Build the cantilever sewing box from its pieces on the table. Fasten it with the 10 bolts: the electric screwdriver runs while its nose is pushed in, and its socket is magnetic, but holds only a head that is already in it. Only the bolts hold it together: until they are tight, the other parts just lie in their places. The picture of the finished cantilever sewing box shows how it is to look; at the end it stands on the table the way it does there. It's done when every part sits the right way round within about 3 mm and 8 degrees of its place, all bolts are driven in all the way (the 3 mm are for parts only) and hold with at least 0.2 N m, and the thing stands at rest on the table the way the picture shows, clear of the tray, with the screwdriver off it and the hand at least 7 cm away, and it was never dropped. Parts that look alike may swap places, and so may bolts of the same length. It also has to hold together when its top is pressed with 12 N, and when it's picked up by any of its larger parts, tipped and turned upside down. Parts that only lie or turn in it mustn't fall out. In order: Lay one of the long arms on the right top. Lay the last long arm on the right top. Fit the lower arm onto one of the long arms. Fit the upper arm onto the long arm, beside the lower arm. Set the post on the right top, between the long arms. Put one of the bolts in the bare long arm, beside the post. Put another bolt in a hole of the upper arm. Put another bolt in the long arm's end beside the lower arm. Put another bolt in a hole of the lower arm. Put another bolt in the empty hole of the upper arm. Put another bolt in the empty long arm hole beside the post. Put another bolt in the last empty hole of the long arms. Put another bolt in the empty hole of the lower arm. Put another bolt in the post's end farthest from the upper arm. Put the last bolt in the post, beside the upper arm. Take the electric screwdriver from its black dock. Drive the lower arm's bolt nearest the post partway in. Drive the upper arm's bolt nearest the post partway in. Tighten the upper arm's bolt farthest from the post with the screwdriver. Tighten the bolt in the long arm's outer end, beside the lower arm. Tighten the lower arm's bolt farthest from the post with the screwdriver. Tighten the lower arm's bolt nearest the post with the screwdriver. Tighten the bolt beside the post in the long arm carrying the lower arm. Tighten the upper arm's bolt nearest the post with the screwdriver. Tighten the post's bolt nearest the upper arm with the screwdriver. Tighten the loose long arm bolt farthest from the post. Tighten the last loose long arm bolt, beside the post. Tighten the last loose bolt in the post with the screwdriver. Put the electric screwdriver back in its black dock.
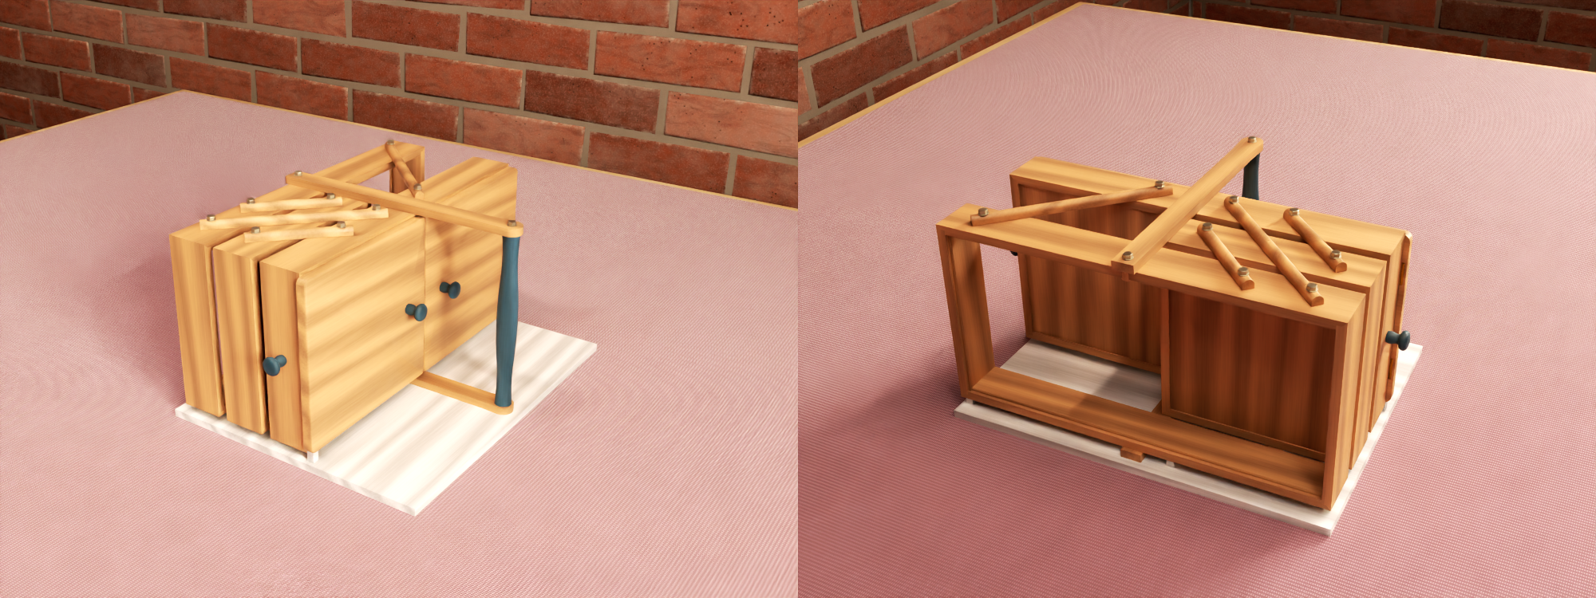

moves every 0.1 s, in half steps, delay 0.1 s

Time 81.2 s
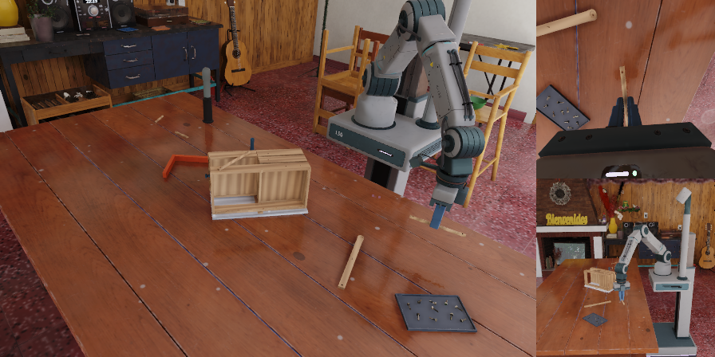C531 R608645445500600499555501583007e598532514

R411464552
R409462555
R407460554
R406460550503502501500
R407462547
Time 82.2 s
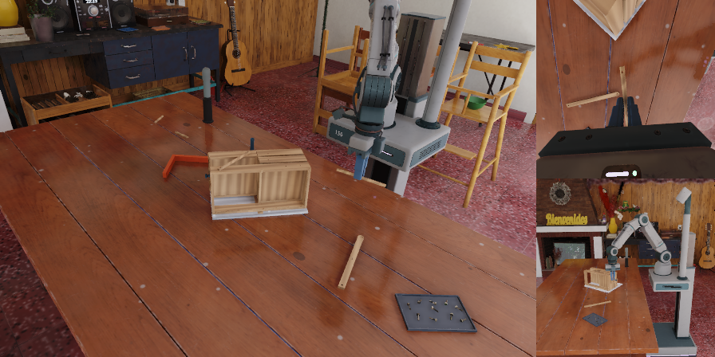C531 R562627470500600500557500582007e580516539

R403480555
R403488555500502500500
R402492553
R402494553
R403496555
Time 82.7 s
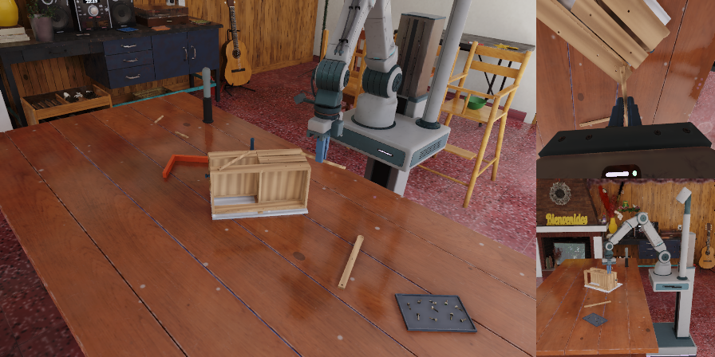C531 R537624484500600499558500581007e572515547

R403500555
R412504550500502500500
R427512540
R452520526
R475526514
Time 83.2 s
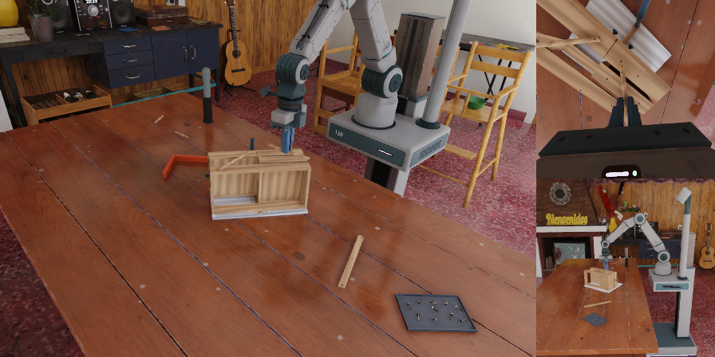C531 R517626495501600499559500581007e563517551

R493522503e496508489
R500514500
hold
hold
hold
hold
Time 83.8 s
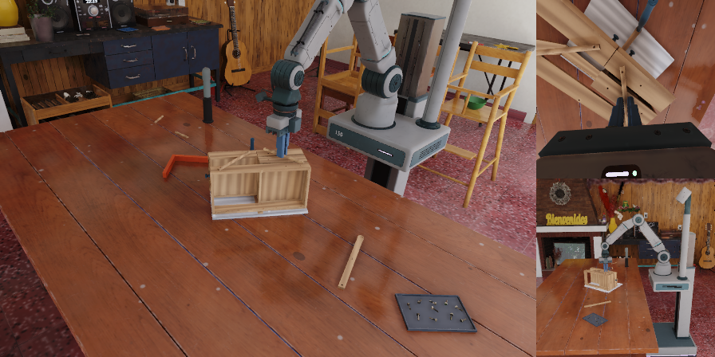C531 R516629496500600499559500581007e562518550

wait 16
R498506501
R498512501
R498514501
R499510498
hold
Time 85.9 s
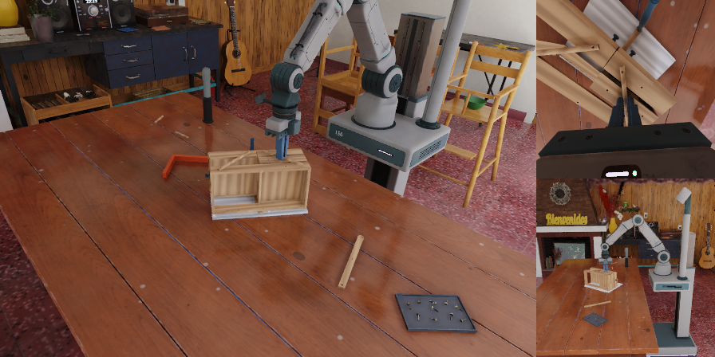C531 R516631496500600500559500581007e561519549

hold
hold
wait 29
R500502500500500500515
R500502500500500500508
hold
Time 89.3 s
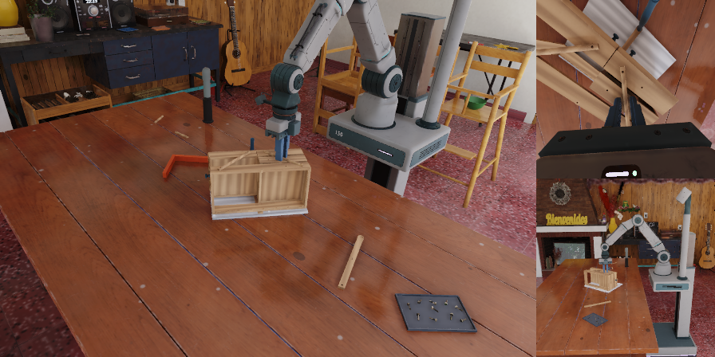C531 R516631495500600500559500581015e561519549

hold
R500500500
R498490501
R499476503
R504456505500502500500
R510438509
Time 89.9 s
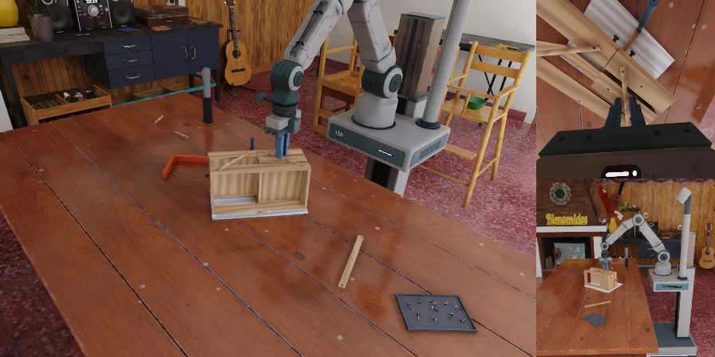C531 R516627496500600500559500581015e563517550

R520422520500504500500
R532416533500506500500
R538416539500506500500
R537422537500506500500
R528442528
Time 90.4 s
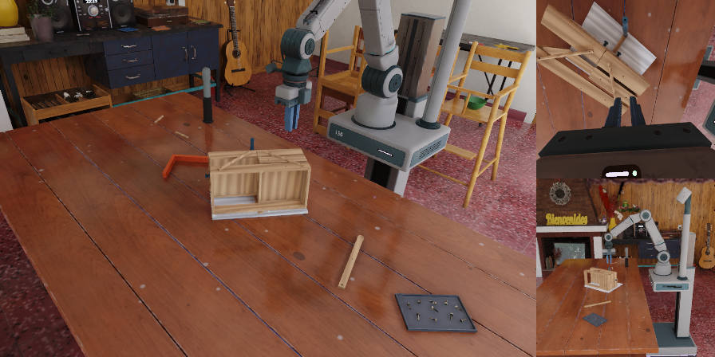C531 R523607503500600499563501578015e576508561

R515462518
R507482508
hold
R501500502
hold
hold
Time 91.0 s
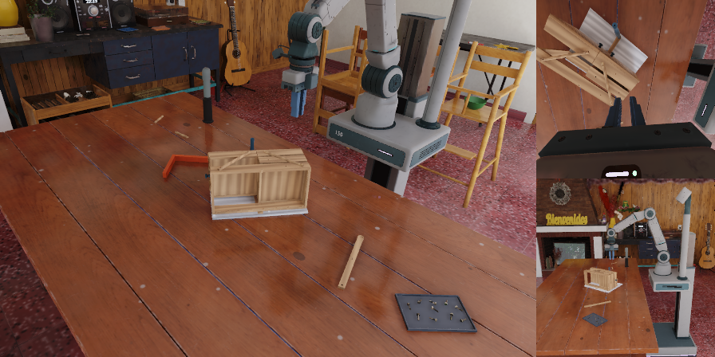C531 R526601506500600499563501578015e580506565

hold
R498500501500502500500 B500500495
R493500509500504500500 B500500484
R479500523500508500500 B500500467
R465500539500510500500 B500500451
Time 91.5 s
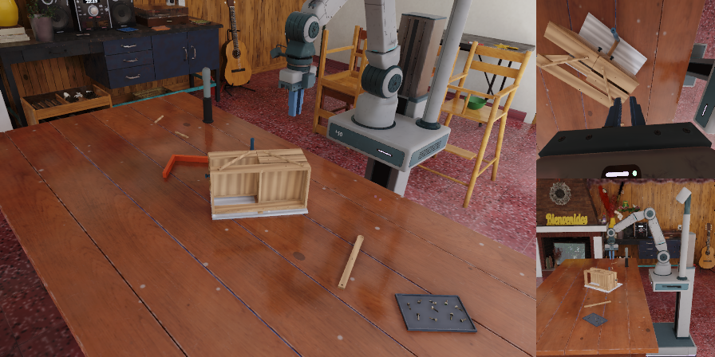C531 R521601511500600500568500573015e579506566

R460500547500512500500 B500500439
R467500549500514500500 B500500431
R475500541500512500500 B500500425
R484500532500508500500 B500500421
R489500523500504500500 B500500421
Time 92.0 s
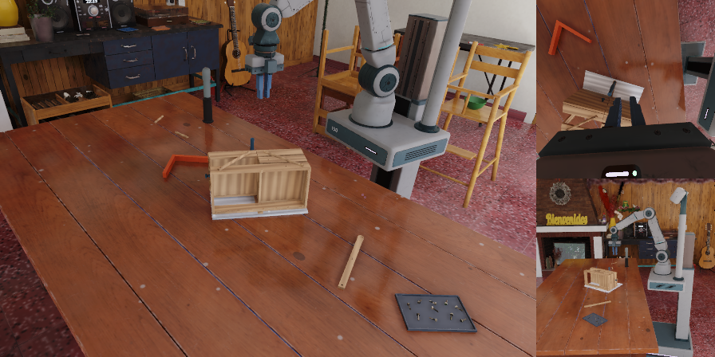C531 R498601549500600500589500546015e572506579

B500500426
R502498495 B500500433
R505500479500496500500 B500500444
R508500465500492500500 B500500456
R509500456500490500500 B500500472
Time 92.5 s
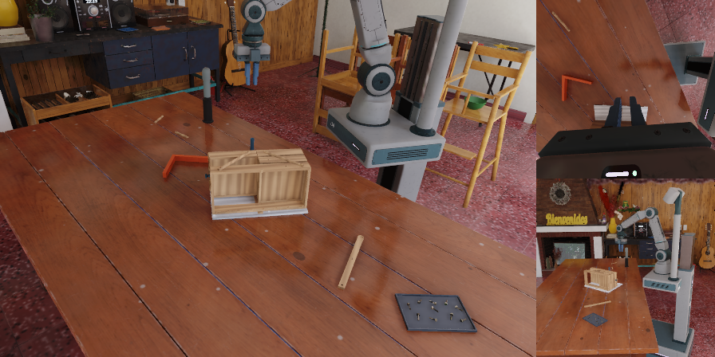C531 R491602574500600499596500527015e569506589

R511500445500488500500 B500500486
R511500443500486500500 B504500491
R508500463 B513500483
R499500498500500500500 B523499466
R489502534500508500500 B532499449
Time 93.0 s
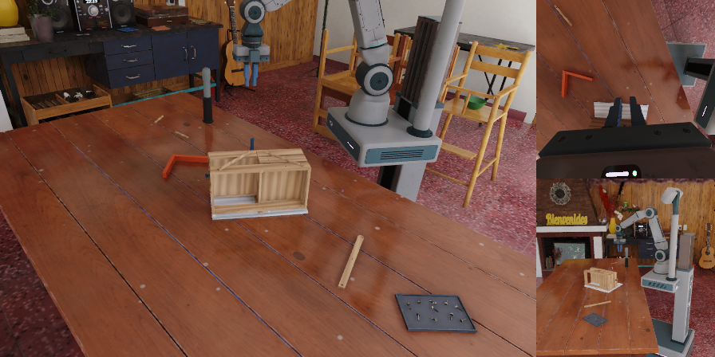C531 R487601572500600500596501528015e565506589

R490500553500512500500 B540498437
R494500553500512500500 B546497430
R497502544500510500500 B550496423
R502502533500508500500 B551496422
R503500520 B551496424
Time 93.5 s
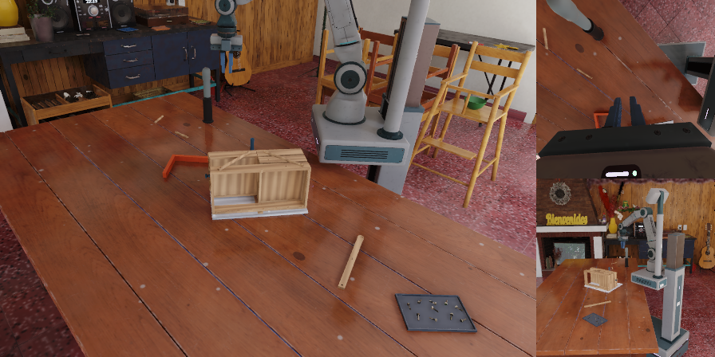C531 R463602614499600500600501494015e543506603

R502498506 B548497429
R498498494500498500500 B543497435
R496500482500496500500 B535498446
R493500470500494500500 B527498458
R488500457500490500500 B518499475
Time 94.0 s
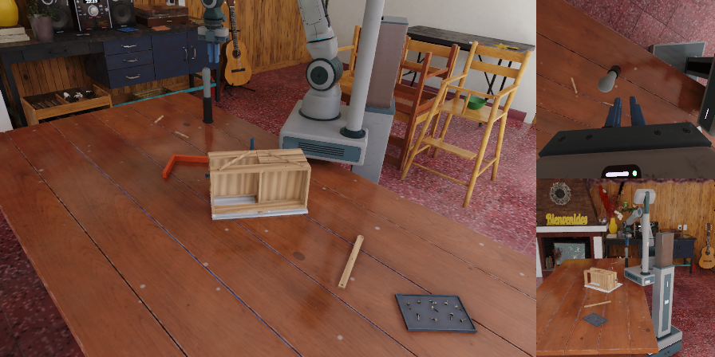C531 R450602643500600500597500474015e525506616

R484498446500486500500 B508499489
R481498443500486500500
R486498452500488500500
R491500471
R496502489
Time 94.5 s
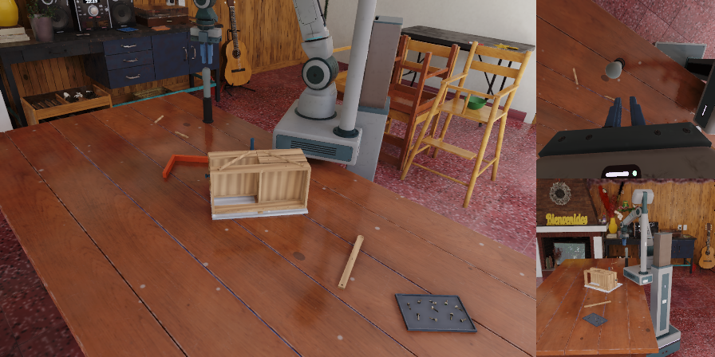C531 R445601634500600500598500482015e523506615

hold
hold
hold
hold
hold
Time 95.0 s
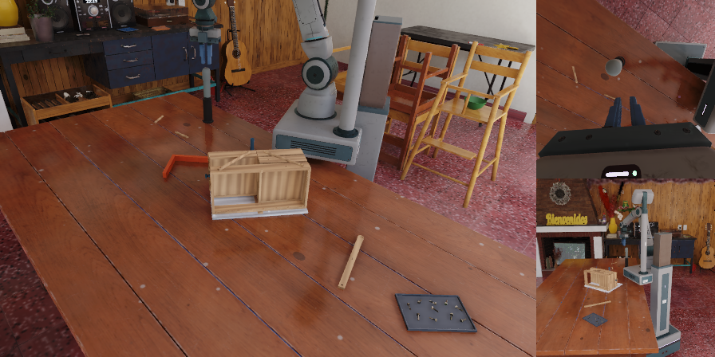C531 R445602633500600500598500482015e523506615

hold
B500500500
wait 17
R500498500
R498486501
R494480500500500500508
R474504505
R451540512
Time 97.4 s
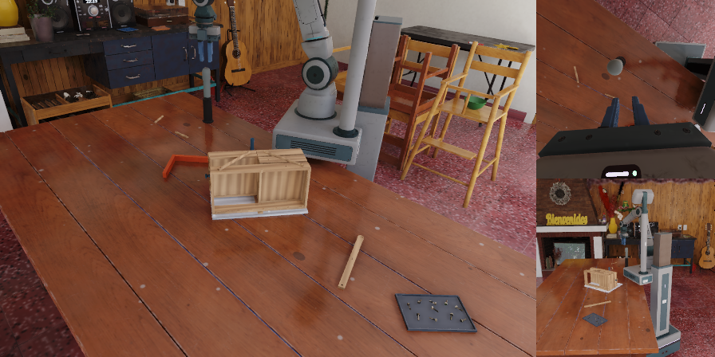C531 R443600634500600500598500482023e522506615

R432570517500502500500
R424578520
R424578520500502500500
R425578522500502500500
R425580522
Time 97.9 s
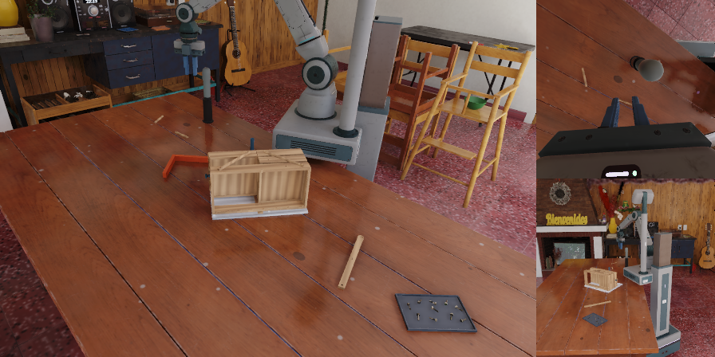C531 R425618638501600499598499481023e500519623

R427578521501502502500
R426578519
R424578520501502502500
R425580522
R425582523501502502500
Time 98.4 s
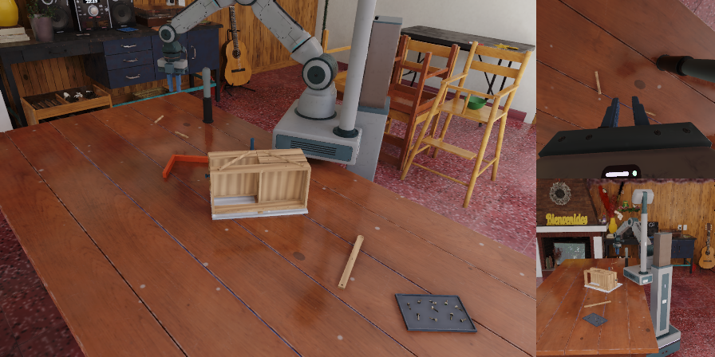C531 R406639643501600500598499479023e481538628

R427580523
R428578518501502502500
R437572515
R451566512
R469550509
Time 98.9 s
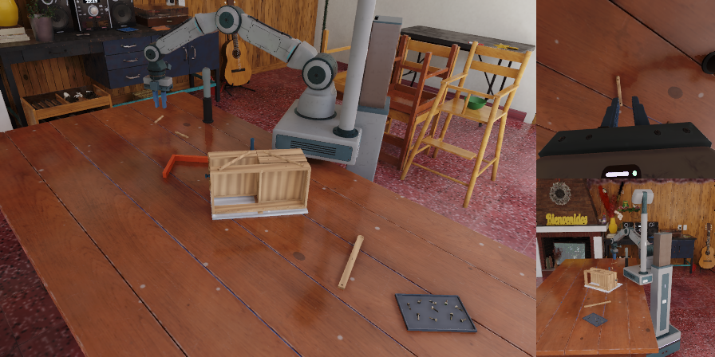C531 R390658648500600500598500478023e468564631

R485536506
R496518501
hold
hold
hold
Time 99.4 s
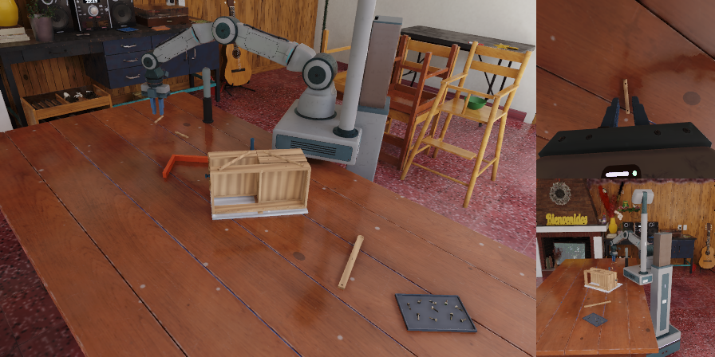C531 R388663648500600500598500478023e466569631

hold
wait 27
R500506500
R502518499500502500500
R503526497
R503526497
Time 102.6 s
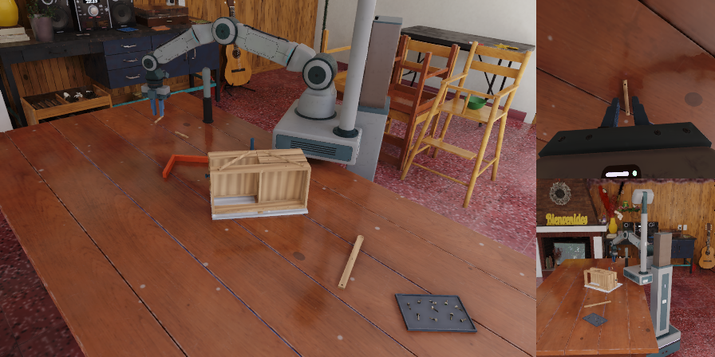C531 R388666648500600500597500477023e466570631

R501520497
R500514500
R500508500
R500506500
R500504500
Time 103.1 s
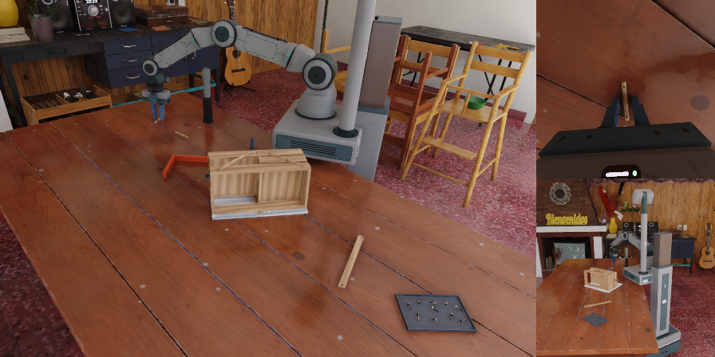C531 R388669648500600500597500477023e465572631

hold
R500502500500500500478
hold
hold
hold
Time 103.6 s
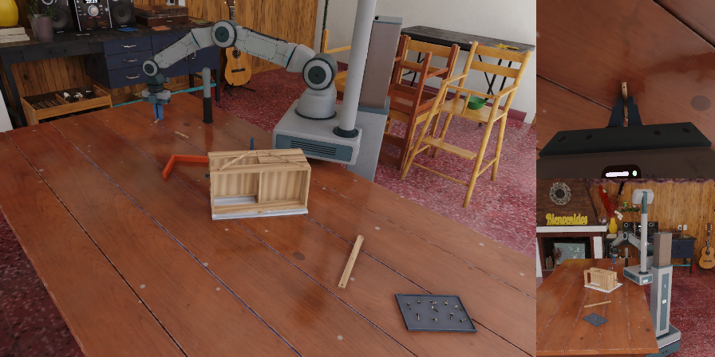C531 R388669648500600500597500477007e465572631

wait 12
R500492500
R500476500
R514462486500496500500
R534456464500490500500
R552460440500486500500
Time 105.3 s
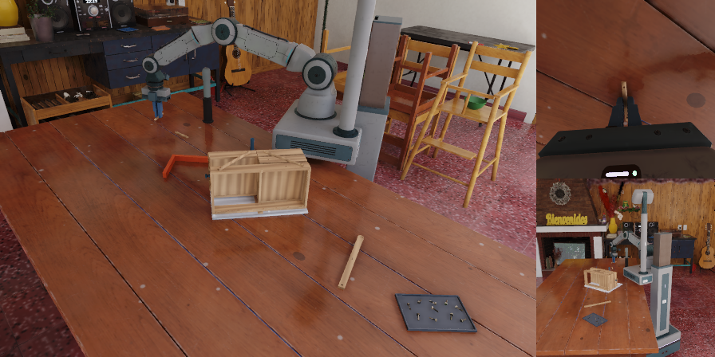C531 R390664646500600500598500479007e468563630

R564466425500482500500
R572472418500482500500
R575470415499480498500
R575470415499482498500
R574472419499482498500
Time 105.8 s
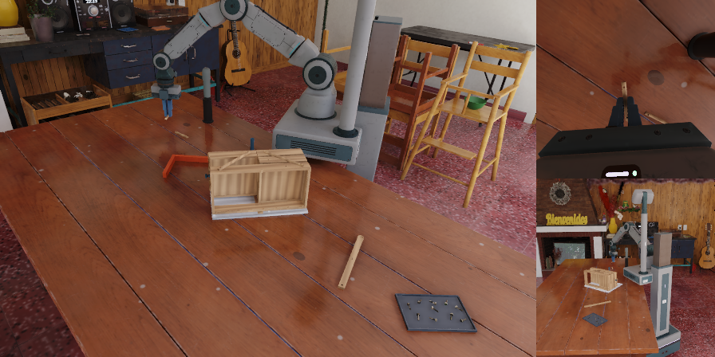C531 R407656627499600500600501495007e477541622

R573472420499482498500e540438458
R571470420499480498500
R574470417500480500500
R576472418500482500500
R578470418499482498500
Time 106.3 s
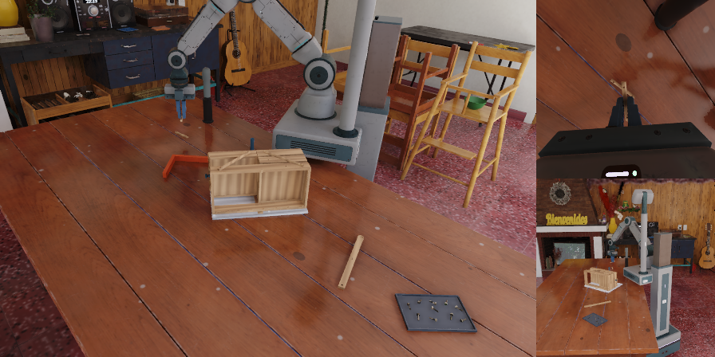C531 R426649606499600500599501511007e489526612

R576468416499482498500
R576468416499480498500
R576470416500480500500
R576470416500482500500
R576470416500482500500
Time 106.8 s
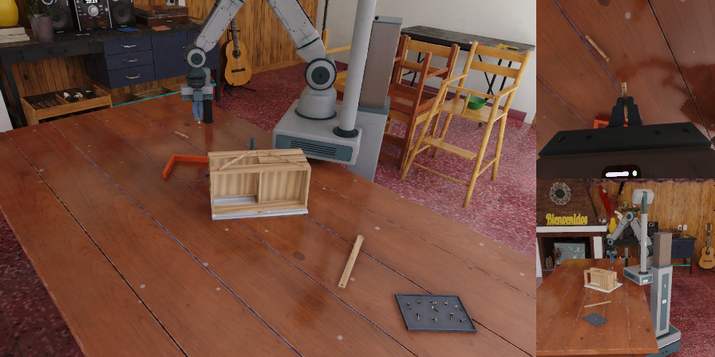C531 R445641585499600500596501528007e502515602

R576470418499482498500
R576472416499480498500
R574472417499482498500
R572472418499482498500
R571472420500482500500
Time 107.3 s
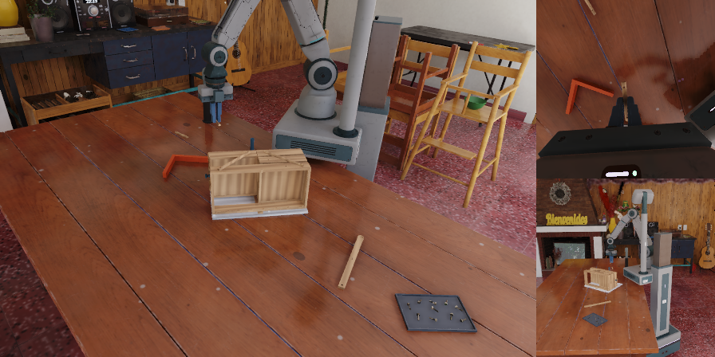C531 R464633563500600500590501543007e515508595

R571472422500480500500
R573474422500480500500
R574474419499482498500
R576476416499482498500
R577476414499482498500
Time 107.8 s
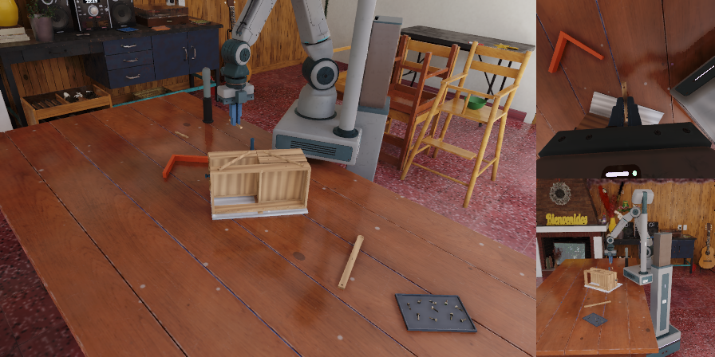C531 R483627543500600500582500557007e524505590

R579482413500482500500
R576488412500480500500
R577496414499480498500
R574498413499482498500
R575500415498482501500
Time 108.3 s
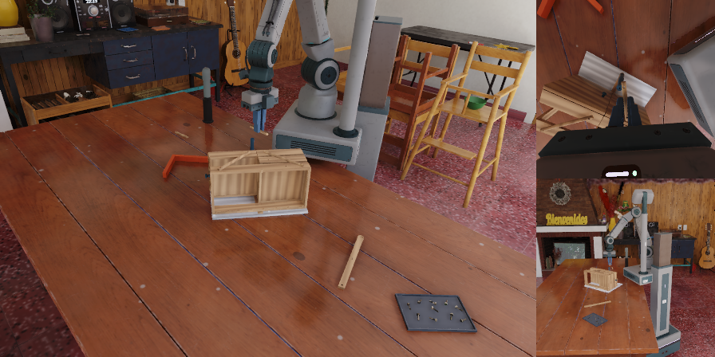C531 R503623521500600500571500570007e526506581

R574500417498482501500e501512451
R570504425499482498500
R562510437499486498500
R540522459500490500500
R518528480498494501500
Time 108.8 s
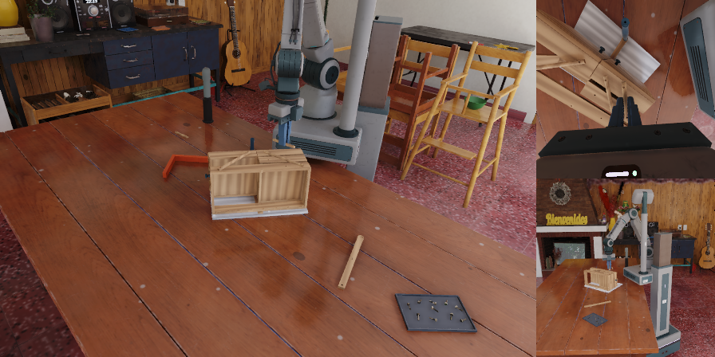C531 R520625502500600500561500579007e525510569

R505524496
hold
hold
hold
hold
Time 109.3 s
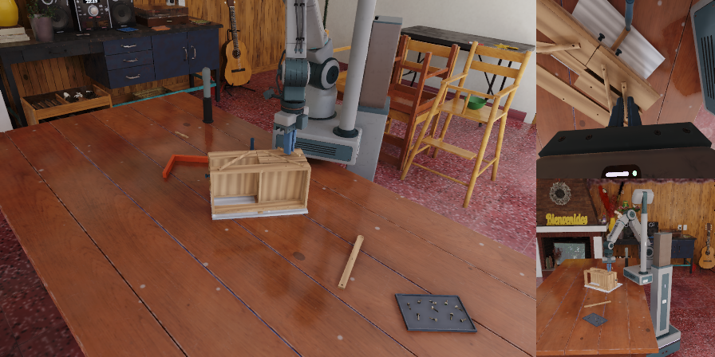C531 R521629501500600499559501581007e524511567

R500500500
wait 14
R500502500
R500508500
R500512500
R500514500
R500510500
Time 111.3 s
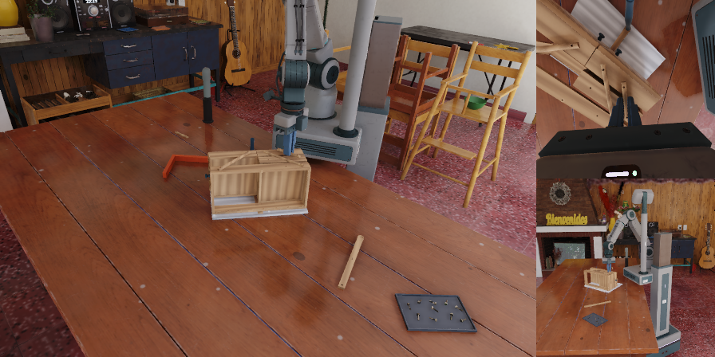C531 R521630501500600499559500581007e523512566

hold
hold
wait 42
R500502500500500500514
R500502500500500500508
hold
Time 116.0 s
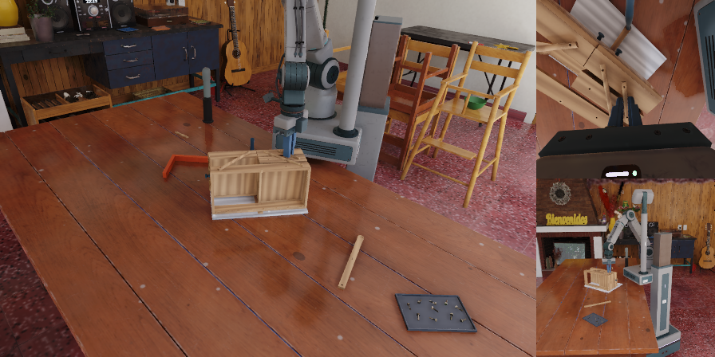C531 R521631501500600499559500581014e523512566

hold
R500500500
R500490500
R498474501500500500508
R486462514
R469460533
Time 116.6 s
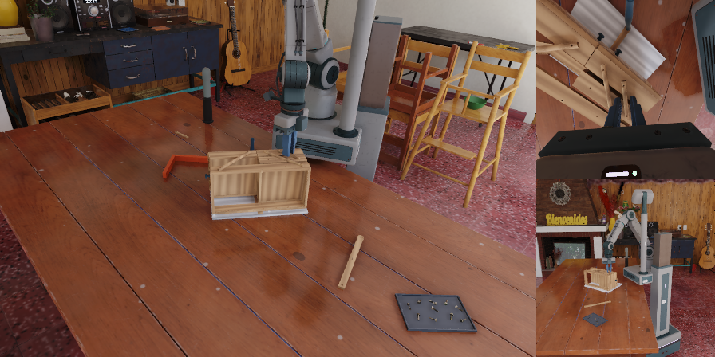C531 R521628501500600499559500581023e524511569

R448472556
R432486570
R423498580500502500500
R422504582
R425508585
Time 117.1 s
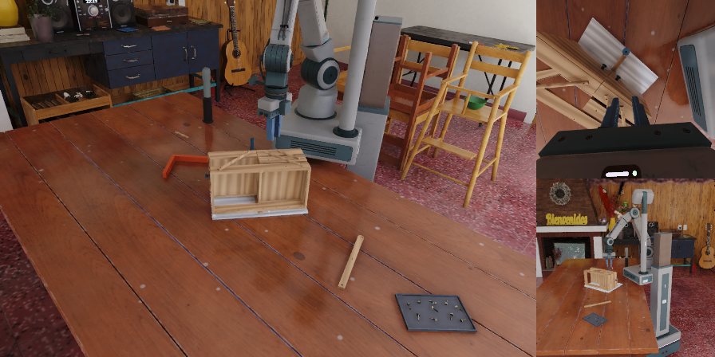C531 R506623517500600499560501580023e525506582

R425510585
R424512584
R422516582502502499500
R423524580
R427530578501502502500
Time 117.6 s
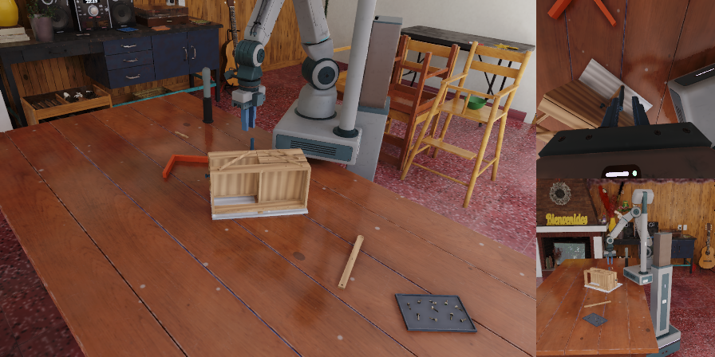C531 R486627538501600500561500580023e521506590

R429534580
R427536580
R423536580
R423536580500502500500
R426534581
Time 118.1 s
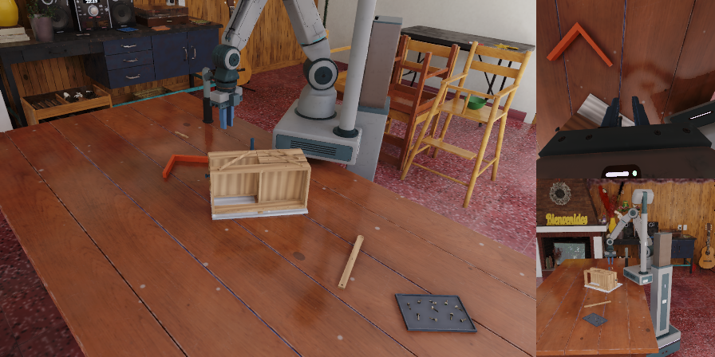C531 R467635558500600500561500579023e509511597

R426534581
R427534580e454528530
R428532582
R430532582501502502500
R432534581
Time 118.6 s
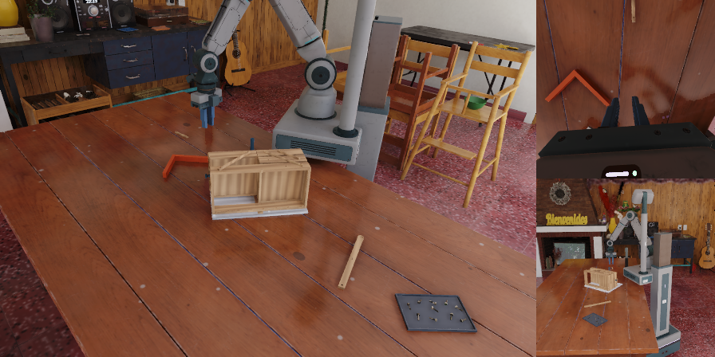C531 R449644579500600499562500579023e497518606

R433534578
R430532577500502500500
R427532578
R427534578
R435536571
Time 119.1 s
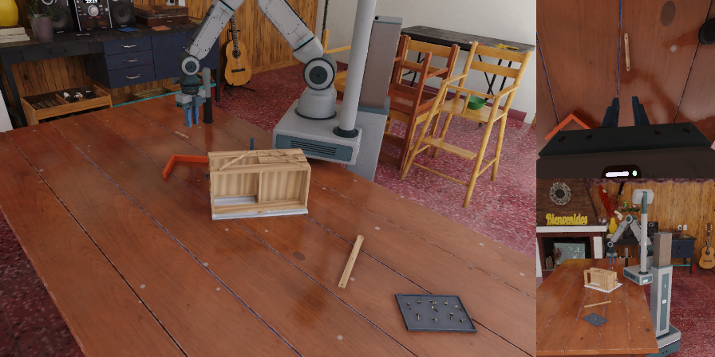C531 R431653599501600499563500578023e486530618

R444536561
R461536540
R479534518
R495524504
hold
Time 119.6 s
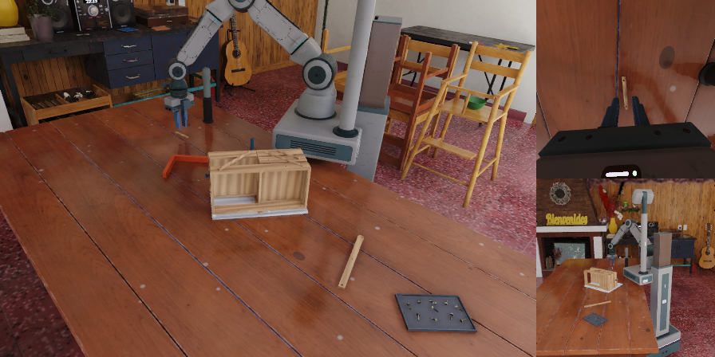C531 R420662610500600499563500578023e479539623

hold
R499498498
hold
R500500500500502500500
hold
